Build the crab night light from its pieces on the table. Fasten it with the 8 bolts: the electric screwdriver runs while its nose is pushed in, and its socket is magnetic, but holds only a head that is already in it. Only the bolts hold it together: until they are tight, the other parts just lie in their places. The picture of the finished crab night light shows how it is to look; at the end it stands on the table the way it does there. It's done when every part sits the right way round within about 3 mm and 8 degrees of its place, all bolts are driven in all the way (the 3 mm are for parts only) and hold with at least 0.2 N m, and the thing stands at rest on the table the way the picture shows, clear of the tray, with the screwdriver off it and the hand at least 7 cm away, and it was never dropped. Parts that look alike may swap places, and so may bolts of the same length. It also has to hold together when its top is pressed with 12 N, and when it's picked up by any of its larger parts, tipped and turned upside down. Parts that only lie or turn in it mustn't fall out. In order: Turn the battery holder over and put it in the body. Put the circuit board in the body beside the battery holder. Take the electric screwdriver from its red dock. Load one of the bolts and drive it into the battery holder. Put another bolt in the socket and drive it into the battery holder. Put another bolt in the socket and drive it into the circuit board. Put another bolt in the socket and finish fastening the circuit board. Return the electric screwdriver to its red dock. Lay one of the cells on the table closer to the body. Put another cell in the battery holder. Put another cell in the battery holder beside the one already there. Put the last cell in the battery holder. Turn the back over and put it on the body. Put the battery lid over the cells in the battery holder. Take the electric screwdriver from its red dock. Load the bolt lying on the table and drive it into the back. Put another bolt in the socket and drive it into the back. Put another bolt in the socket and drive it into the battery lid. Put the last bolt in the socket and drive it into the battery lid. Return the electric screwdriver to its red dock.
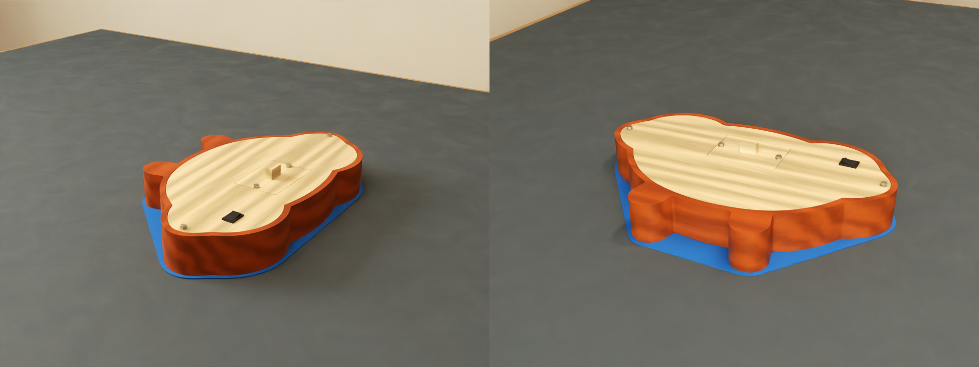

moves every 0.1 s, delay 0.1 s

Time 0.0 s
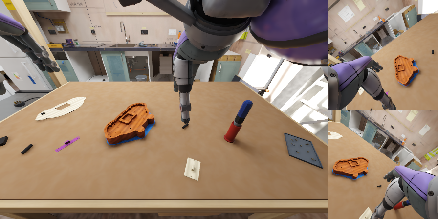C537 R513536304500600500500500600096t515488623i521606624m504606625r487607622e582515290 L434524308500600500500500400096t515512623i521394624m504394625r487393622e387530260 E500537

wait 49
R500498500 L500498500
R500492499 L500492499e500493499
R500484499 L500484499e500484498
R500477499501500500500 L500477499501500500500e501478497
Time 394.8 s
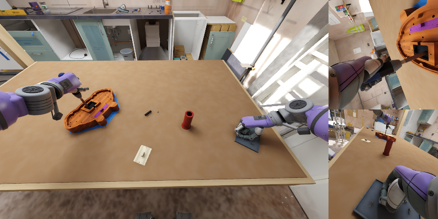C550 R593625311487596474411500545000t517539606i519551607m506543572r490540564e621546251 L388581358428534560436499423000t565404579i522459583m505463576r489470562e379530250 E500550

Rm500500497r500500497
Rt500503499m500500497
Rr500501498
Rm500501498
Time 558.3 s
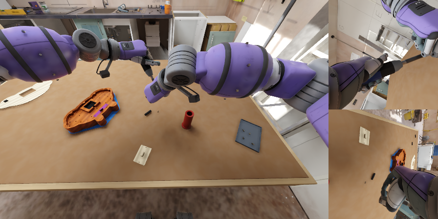C550 R497582338517569570411542480000t518539606i520551608m507545563r490543556e582538296 L483562367532577556412546487000t565404578i521464581m504467573r489473553e400528283 E500550

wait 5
R501501499
hold
hold
hold
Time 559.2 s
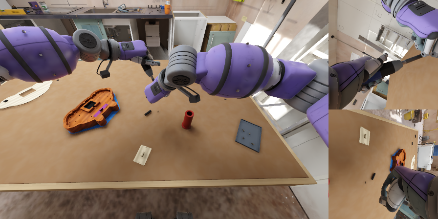C550 R498582338517569570411542480000t517539606i520551608m507545563r490543556e582538296 L484562367532577556412546487000t565404578i521464581m504467573r489473553e400529283 E500550

hold
R500501499500500499500
hold
Rt502513493
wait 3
Rt502512494i503486488
Rt501508496i502489490
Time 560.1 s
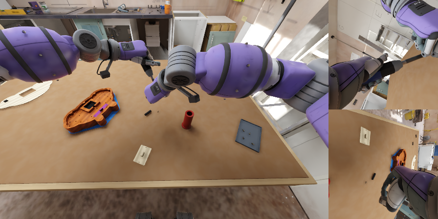C550 R497582338517569570412542480000t517539606i520551608m507545563r490543556e581538296 L484562367532577556412546488000t565404578i521464581m504467573r489473553e400528283 E500550

Rt501505498i502491493
Rt501503499i502493494
Rt501502500i501495496
Ri501496497
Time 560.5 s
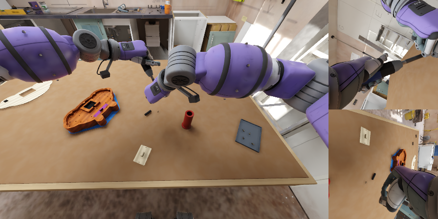C550 R497582338517569570412542480000t517539606i519551608m507545563r490543556e581538296 L484562367532577556412546488000t565404578i521464581m504467573r489473553e400528283 E500550

Rt501501499i501497497m500499501r500499501
Rm500499502r500499502
Rt500501500i500498498m500499503r500499503
Rm499500504r500499503
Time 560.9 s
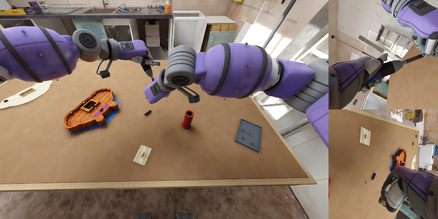C550 R498582338517569570412542480000t518538606i519551608m507544564r490542557e581538296 L483562368532577556412546487000t565404578i521464581m504467573r489473553e400528283 E500550

Rt500501500r500499503
R500499500m500500503
Rm500500503r500499502
Ri500498499
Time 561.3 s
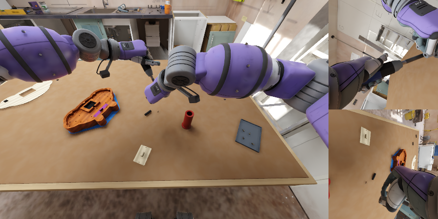C550 R498582338517569570412542480000t518539606i519552608m506544567r490541560e581538296 L483562368532577556412546487000t565404578i521464581m504467573r489473553e400528283 E500550

Rm500500502r500500502
hold
hold
hold
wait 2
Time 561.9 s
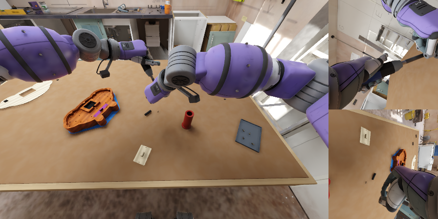C550 R498582338517569570412542480000t518539606i519552608m507544571r490541563e582538296 L483562368532577556412546487000t565404578i521464581m504467573r489473553e400528283 E500550

hold
hold
Rm500500501
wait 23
L498496502
L494490506
L491487509
R500501500 L489487509500499501500
L484490505501498503500
